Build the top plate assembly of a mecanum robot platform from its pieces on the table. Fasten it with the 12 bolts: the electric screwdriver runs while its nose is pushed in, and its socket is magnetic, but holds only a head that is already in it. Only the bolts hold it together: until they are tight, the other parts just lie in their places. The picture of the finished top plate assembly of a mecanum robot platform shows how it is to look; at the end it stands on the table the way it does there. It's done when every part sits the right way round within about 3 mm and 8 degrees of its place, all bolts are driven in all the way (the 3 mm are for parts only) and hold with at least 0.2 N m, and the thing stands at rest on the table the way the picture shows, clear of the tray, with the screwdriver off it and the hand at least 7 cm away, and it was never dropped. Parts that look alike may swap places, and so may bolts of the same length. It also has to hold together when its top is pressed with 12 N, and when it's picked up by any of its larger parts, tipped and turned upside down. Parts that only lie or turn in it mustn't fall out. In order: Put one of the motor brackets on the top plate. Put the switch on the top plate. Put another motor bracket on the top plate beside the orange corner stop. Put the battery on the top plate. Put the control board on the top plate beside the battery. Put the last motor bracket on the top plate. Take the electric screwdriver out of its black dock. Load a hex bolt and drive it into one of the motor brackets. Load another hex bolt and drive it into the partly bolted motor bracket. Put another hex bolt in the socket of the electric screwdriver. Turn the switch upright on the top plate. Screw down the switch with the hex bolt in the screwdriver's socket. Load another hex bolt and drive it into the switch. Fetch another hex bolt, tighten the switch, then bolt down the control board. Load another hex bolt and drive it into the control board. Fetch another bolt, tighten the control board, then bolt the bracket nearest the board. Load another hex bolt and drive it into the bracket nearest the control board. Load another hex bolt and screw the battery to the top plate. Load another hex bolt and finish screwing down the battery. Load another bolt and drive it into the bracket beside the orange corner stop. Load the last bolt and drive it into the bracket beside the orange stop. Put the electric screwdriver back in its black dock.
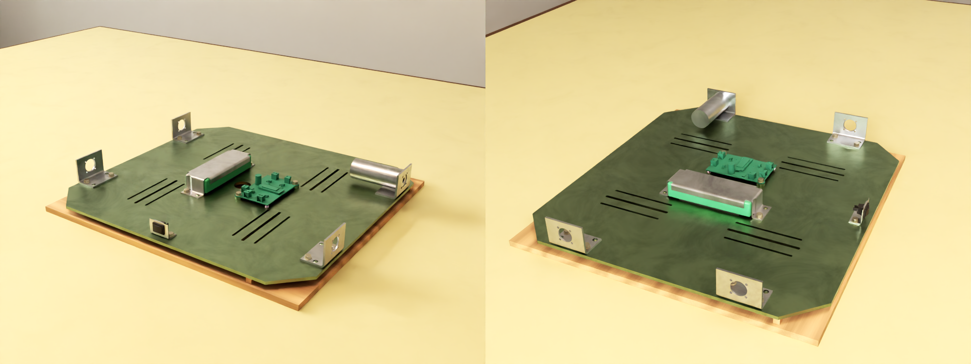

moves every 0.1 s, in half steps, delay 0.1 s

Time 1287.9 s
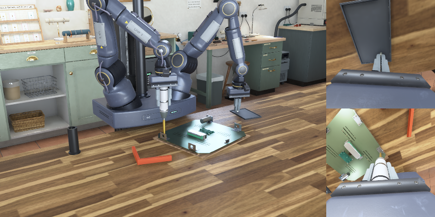C518 R495614612499600499402499479035e435506623 L593653704499600507401500485002e573519691

L494460487492502500500
L489448476482506501500
L485450460473508501500
L481458443468508502500
L476468432468508502500
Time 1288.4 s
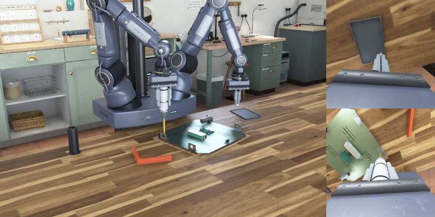C518 R495614612500600499402499479035e435506623 L591642697499600492401498490002e563511701

L474474424465508501500
R498496501 L473480420465508501500
R496484501 L473484420465508501500
R496468501 L470484417465508501500
R498450501 L470482417465508501500
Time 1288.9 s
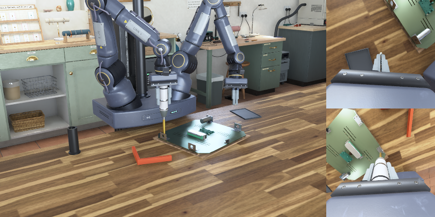C518 R495612612500600500402499479035e434506623 L584636675495592461400494499002e558510709

R515432500 L469484413463510501500
R533420501 L468486411463510501500
R554420500 L469486413466508503500
R572424499 L467486414466508503500
R581434499 L467488414465508501500
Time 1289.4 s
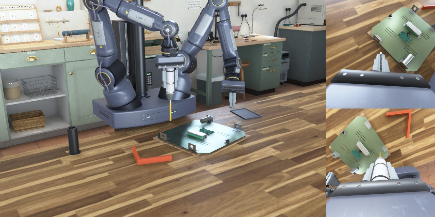C518 R504593612499600500402499479034e431505626 L575632651489574434401494510002e565513707

R584442498 L466490412463508501500
R587448500 L465488416463508501500
R589450501 L463484417465508501500
R594454502 L466482420465508501500
R596460503 L469484423468508502500
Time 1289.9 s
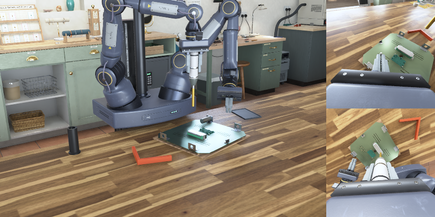C518 R529578611499600500402499479035e450508622 L566628627482549415402497519002e578522698

R600466502 L472486433473508501500
R599476499 L477488444480506501500
R591494499 L483490459488502501500
R579514502 L488494476
R550530501e552536494 L491496488
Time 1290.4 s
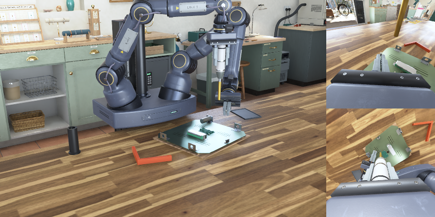C518 R556573611499600500402499479035e476517622 L561625612477532408403500524002e586532688

R517538502
R500532500
R498520499
R498510499
hold
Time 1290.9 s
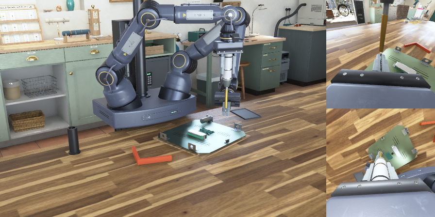C518 R561582611499600500402499479035e482522621 L560625611477532408403500524002e586532687

L496498501
hold
hold
L498498501
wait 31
R496498499
R495502497
R497504497
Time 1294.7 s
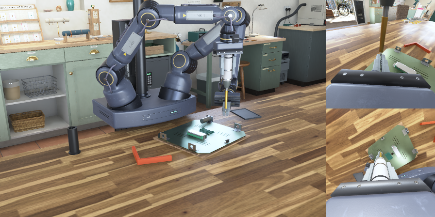C518 R561582611500600500402499479035e482522621 L560625611477532408403500524002e586532687

R498504499
R496502501
R497500503
R497498503
R496500501
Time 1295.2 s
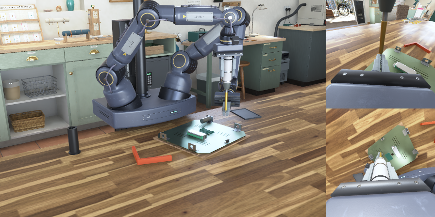C518 R561584611500600500402499479035e482522620 L560625611477532408403500524002e586532687

R496500501500488500500
R496500501500472500500
R496500501500464500500
R496498499500462500500
R496498499500462500500
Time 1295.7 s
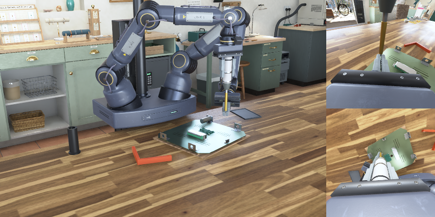C518 R560584611500600500407500463035e482522619 L560625611478532408403500524002e586532687

R496500499500462500500 L499496502498500501500
R497498503500462500500 L499498502
R496496501500462500500
R496496501500462500500
R496496501500462500500
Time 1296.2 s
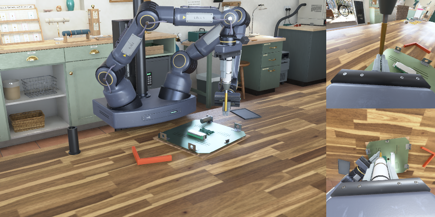C518 R560585611500600500427500432035e481523617 L560625611477531408403500524002e586532687

R496496501500464500500
R496496501500464500500
R496496501500462500500
R496496501500462500500
R496496501501462502500
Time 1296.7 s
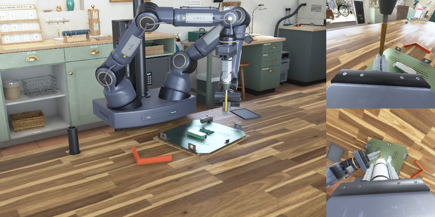C518 R560585611500600500456500410035e481524615 L560625611477531408403500524002e586532687

R496496501501462502500
R496496501500462500500
R496496501500462500500
R496496501500462500500
R496496501500462500500
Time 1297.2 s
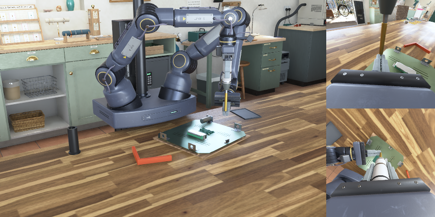C518 R560585611500600500491500400035e481525613 L560625611477531408403500524002e586532687

R496496501500464500500e503512487
R496496501501464502500
R496498501501462502500
R496496501500462500500
R496496501500462500500
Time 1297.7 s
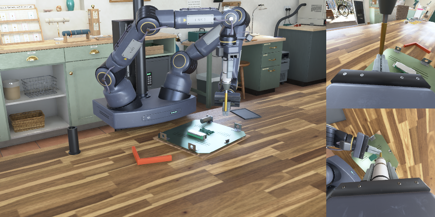C518 R560585611500600500527500404035e481527611 L560625611477531408403500524001e586532687

R496496501500462500500
R496496501500474500500
R496496501501490502500
hold
hold
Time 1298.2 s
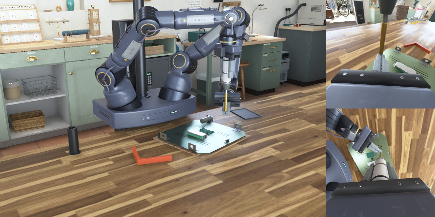C518 R560585610500600500551500414035e481528610 L560625611477531408403500524001e586532687

R496498501500500500500
hold
hold
hold
R496496501
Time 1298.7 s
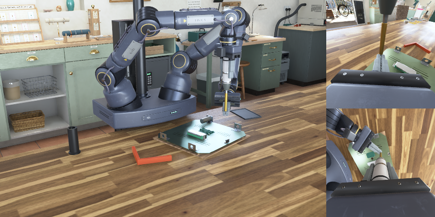C518 R560585610500600500552500414035e481528610 L560625611477531408403500524001e586532687

hold
hold
hold
hold
hold
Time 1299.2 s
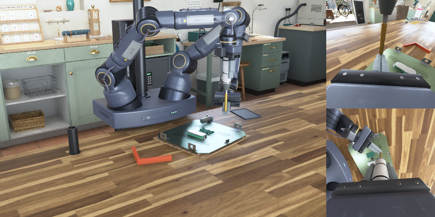C518 R560585610500600500552500414035e481528610 L560625611477531408403500524001e586532687

hold
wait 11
L498500501500500500514
L498500501500500500508
hold
hold
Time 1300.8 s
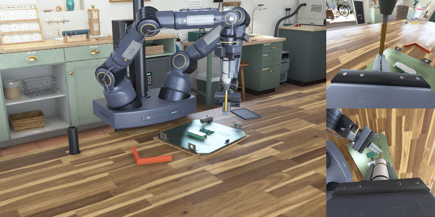C518 R560585610500600500551500414035e481528610 L560625611477531408403500524002e586532687

hold
hold
R496492501 L498498507
R496486501 L501498518
R494474502 L506500531505504495500
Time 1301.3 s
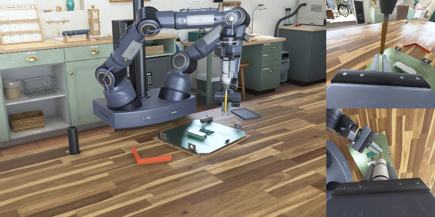C518 R560585610500600500551500414035e481528610 L560625611477531408403500524009e586532687

R488460501 L508502539512508491500
R469454500 L508502539517512487500
R445464496 L507500535523516484500
R428480494 L510498528526518481500
R422494494 L515496525526518481500
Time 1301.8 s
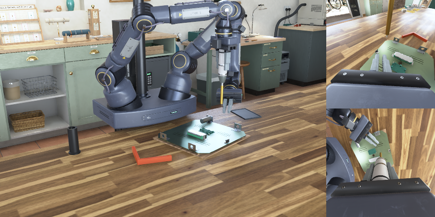C518 R553576610500600500552500414035e475523610 L563626621473545415406506533009e580524694

R419506492 L517494525526518481500
R420512494 L517492526526516481500
R420516494 L517492525526516481500
R422520496 L520492522526518481500
R424524495 L520490520526518481500
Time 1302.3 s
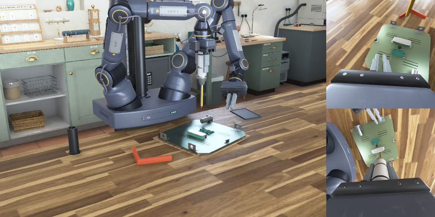C518 R532579608500600500552500414035e454515609 L568624628471569434414512550009e567514699

R429526496 L522490519526516481500
R431530496 L524488519526516481500
R429534496 L526486520528518480500
R431536498 L526486520528518480500
R433538497 L525484518525516479500
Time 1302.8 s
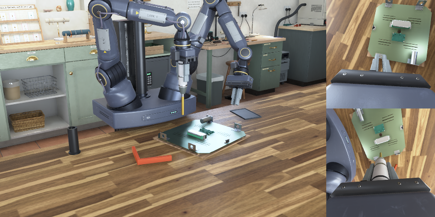C518 R513588607500600500552500414035e436511612 L575621633476587457426512566009e559510698

R443542496 L524484519526516481500
R452548498 L524484521526518481500
R465548499 L526486520526518481500
R479544499 L526486520526516481500
R494534500 L523488517523514484500
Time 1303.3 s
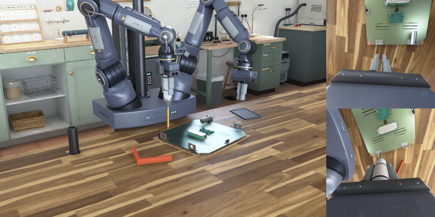C518 R498601606500600501552500414035e428510616 L583617638489598483440507580009e555508696

R498526499e509508479 L519488516519512487500
R498518501 L514490513512508491500
R498514501 L511492511507504494500
R498508501 L508494508503502497500
L503496505
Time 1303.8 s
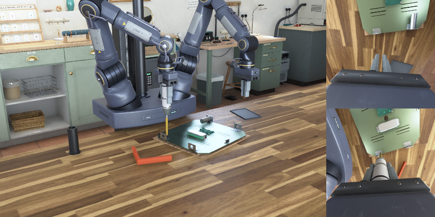C518 R498609606500600501552501414035e430511611 L588615641500600499449501586009e553508693

L499498502
hold
hold
hold
hold
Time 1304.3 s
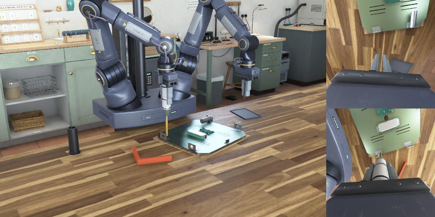C518 R498609606500600501552500414035e430512611 L589614642500600499449501586009e553508693

hold
hold
hold
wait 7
R498498501
R498502499
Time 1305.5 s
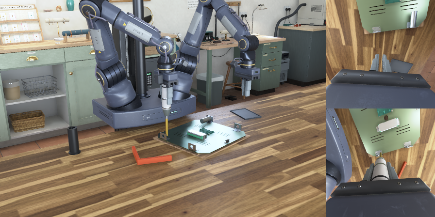C518 R498609606500600501552500414035e430512611 L589614642500600499449501586009e553508693

R497502497
R499500498
R500500500
R500500500
R498500501
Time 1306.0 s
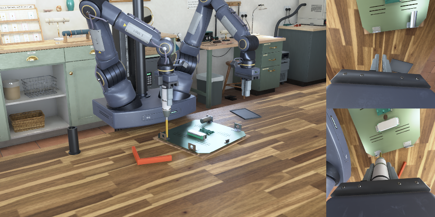C518 R498611605500600501552500414035e430512611 L589614642500600499449501586009e553508693

hold
R499500502
R499500502
R499500502
R499500502
